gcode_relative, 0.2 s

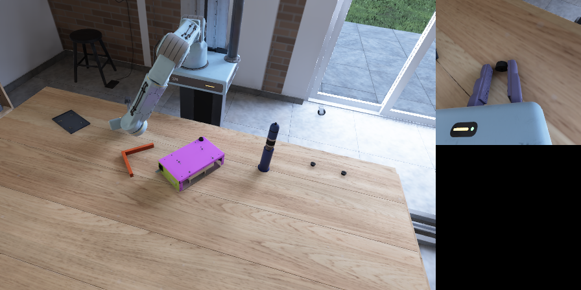R 460 -185 16, -61 -62 -50, -71 70 -1, 27. Base. Camera 1325 427 825, -71 -14 -69, -26 96 7

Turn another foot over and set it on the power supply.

G91 G1 X-0.4 Y1.4 Z0.1 A0.0 B0.0 C0.0 S34.6
